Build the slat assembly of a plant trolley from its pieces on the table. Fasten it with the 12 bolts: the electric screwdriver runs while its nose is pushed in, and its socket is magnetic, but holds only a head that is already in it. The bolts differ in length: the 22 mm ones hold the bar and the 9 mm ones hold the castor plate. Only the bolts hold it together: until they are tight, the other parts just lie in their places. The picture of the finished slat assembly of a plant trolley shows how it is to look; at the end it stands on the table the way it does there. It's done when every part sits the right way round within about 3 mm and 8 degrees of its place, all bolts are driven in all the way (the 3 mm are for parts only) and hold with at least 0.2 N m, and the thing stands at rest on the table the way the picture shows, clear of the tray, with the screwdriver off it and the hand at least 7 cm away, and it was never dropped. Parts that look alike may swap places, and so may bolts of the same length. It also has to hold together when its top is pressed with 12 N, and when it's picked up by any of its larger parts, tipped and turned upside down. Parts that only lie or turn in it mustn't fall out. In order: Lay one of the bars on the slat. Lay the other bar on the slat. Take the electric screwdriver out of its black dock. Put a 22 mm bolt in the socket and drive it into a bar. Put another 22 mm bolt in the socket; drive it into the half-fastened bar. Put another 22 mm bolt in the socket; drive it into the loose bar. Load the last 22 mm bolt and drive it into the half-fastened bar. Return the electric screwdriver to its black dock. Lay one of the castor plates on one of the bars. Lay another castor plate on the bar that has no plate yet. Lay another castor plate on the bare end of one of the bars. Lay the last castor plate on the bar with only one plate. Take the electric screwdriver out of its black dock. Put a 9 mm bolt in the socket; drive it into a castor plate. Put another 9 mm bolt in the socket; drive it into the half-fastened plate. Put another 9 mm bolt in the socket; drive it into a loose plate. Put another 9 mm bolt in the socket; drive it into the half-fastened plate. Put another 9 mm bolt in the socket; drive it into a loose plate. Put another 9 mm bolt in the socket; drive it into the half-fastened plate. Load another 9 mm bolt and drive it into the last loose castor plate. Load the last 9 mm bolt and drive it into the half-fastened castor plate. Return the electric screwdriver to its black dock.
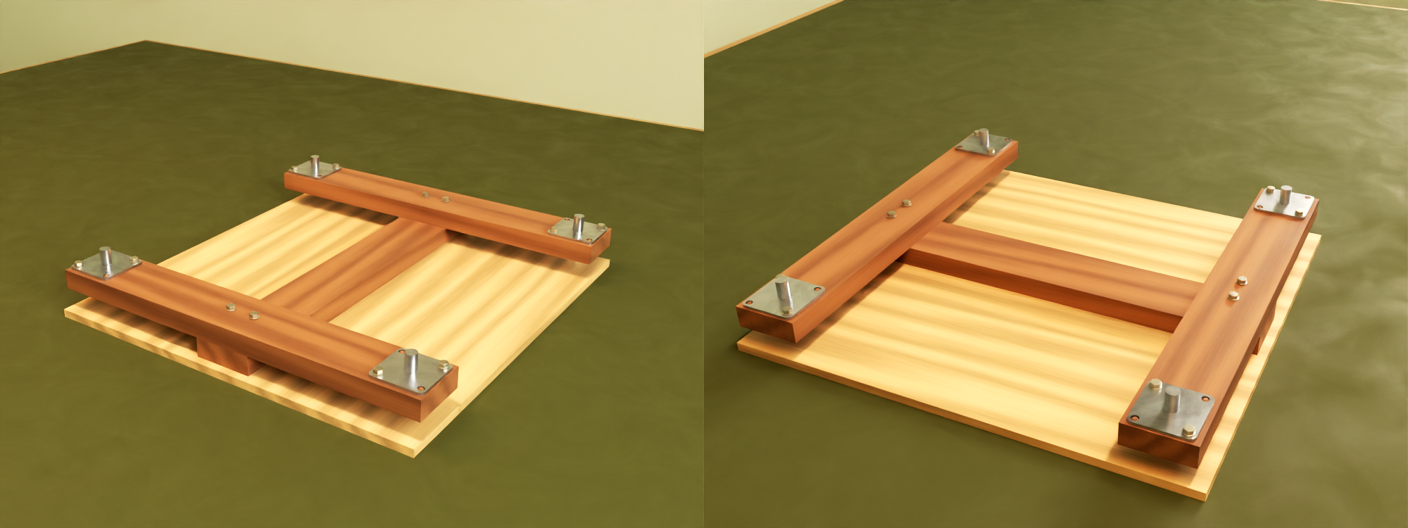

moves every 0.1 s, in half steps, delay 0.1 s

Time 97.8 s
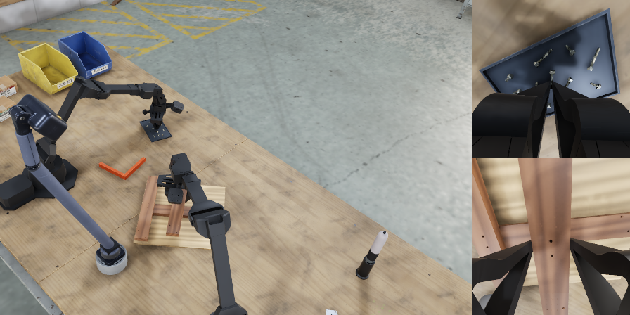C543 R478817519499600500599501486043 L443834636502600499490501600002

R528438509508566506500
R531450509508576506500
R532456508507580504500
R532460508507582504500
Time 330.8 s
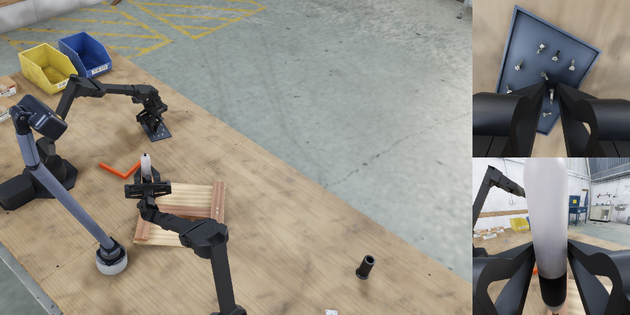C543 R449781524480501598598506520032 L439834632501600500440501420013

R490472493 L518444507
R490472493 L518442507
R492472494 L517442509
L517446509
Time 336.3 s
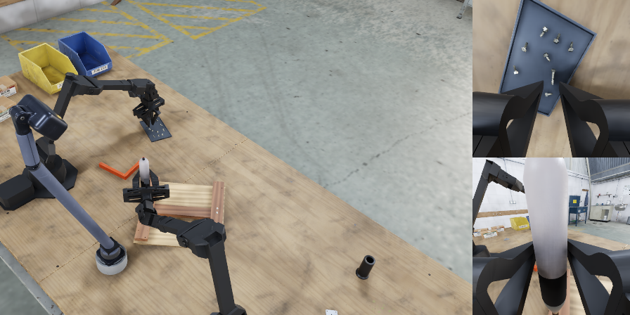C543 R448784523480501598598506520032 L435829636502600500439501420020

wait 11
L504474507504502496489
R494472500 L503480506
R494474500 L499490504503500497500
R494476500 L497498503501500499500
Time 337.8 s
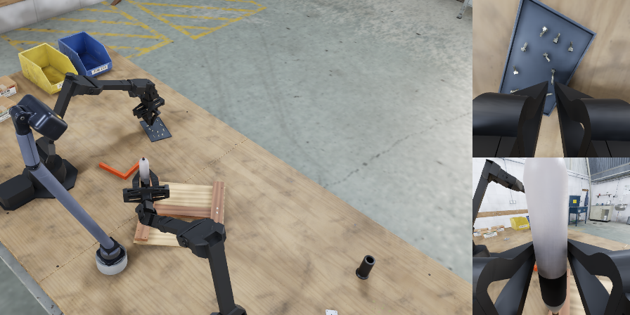C543 R448784523480501598598505520032 L435829636502600500439501421008

R496478501 L496502504
R496484501506498503500 L497508506
R494490500 L497514506501502499500
R496494501503500503500 L497516506
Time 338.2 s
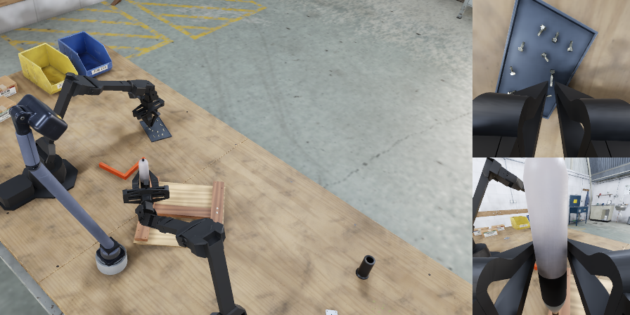C543 R448786523479502598598505520032 L435831635501600500439501421008

R497500500501500501500 L497516506
R497506500499500501500 L497512506
R496512499 L497508506501500499492
R496514499497498500500 L499502504
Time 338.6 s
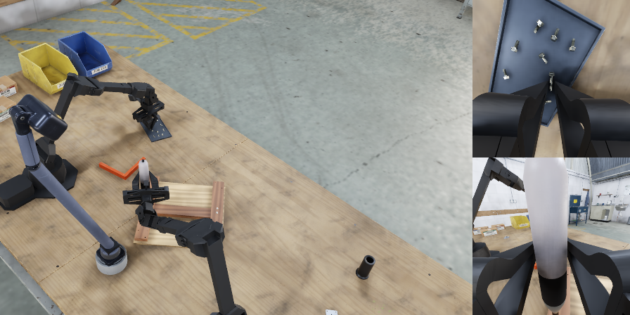C543 R448787523480502598598505520032 L435834635502600500438501421006

R496514499 L497502503
R496514499 L497504503
R496514499496500501500
R497514497
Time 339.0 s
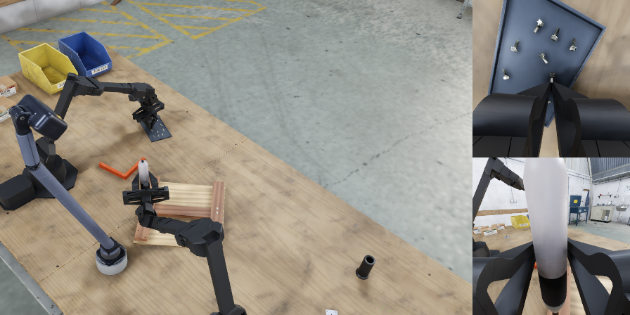C543 R447787523479501598598504521032 L435834635502600500438501421002

R497514497
hold
hold
hold
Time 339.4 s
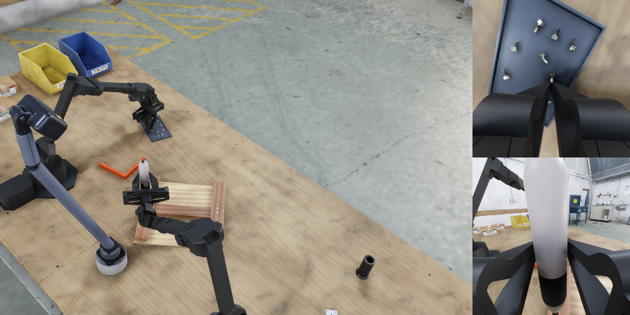C543 R447787523480502598598505520032 L435834635502600500438501421002

R496514496
hold
hold
R496516496
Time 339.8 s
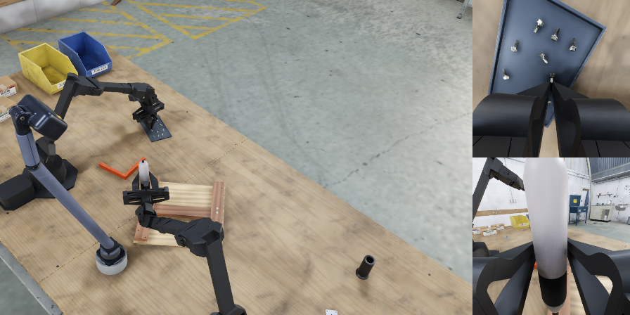C543 R448787523480502598598505520032 L435834635502600500438501421002

hold
hold
R497514494
hold
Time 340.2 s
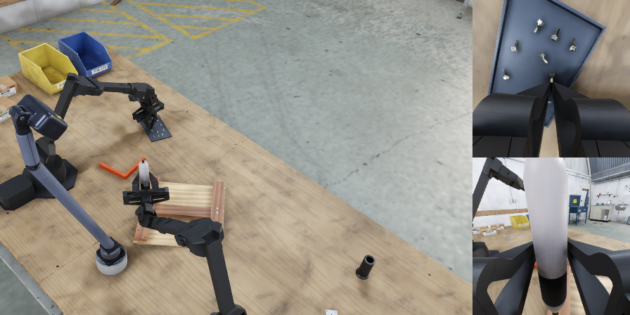C543 R448787523480502598598505520032 L435834635502600500438501421002

R497514494
R499516496
hold
hold
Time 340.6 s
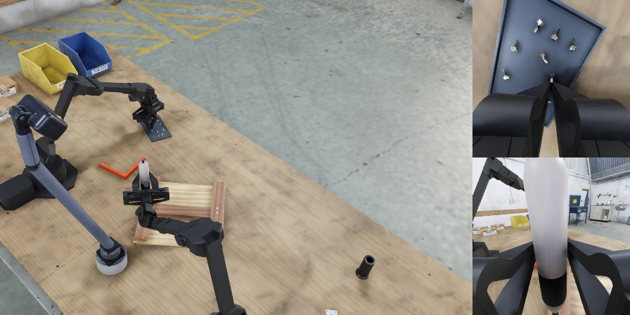C543 R448788523480501598598505520032 L435834635502600500438501421002

R497516497
hold
hold
R497516497
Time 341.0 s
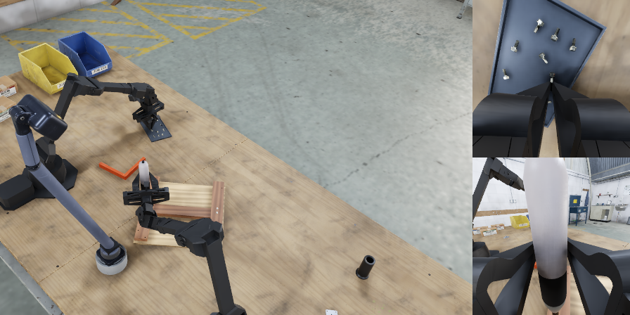C543 R448788523480501598598505520032 L435834635502600500438501421002

hold
hold
R496516496
hold
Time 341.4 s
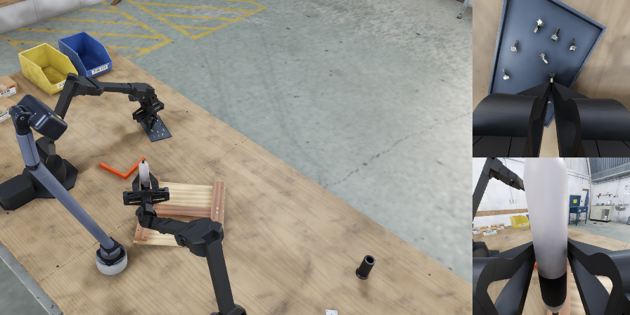C543 R448788523480501598598505520032 L435834635502600500438501421002

R497516497
hold
hold
hold
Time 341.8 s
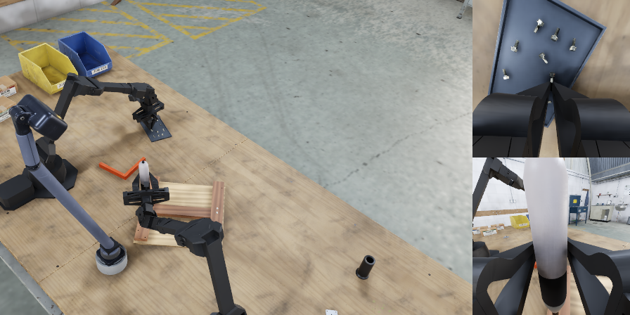C543 R448788523480501598598505520032 L435834635502600500438501421002

R494516497
hold
hold
hold
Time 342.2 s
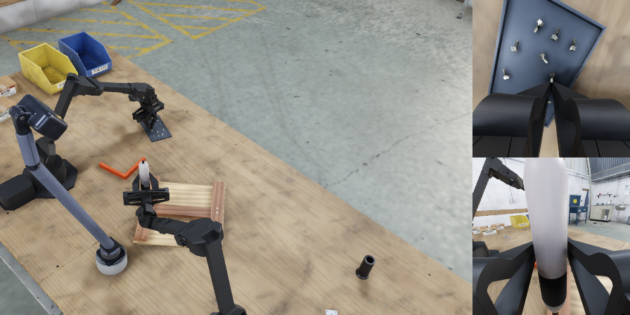C543 R448788523480501598598505520032 L435834635502600500438501421002

hold
R496514496
R494514494
hold
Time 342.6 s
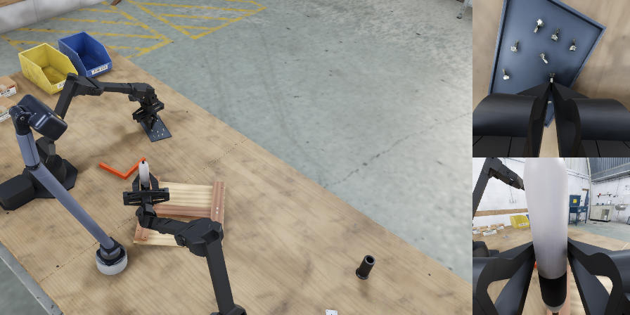C543 R448788523480501598598505520032 L435834635502600500438501421002

R496516496
hold
hold
hold
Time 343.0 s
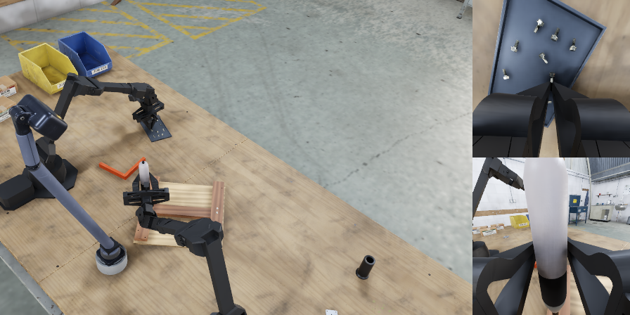C543 R448788523480501598598505520032 L435834635502600500438501421002

hold
R493516496
hold
hold
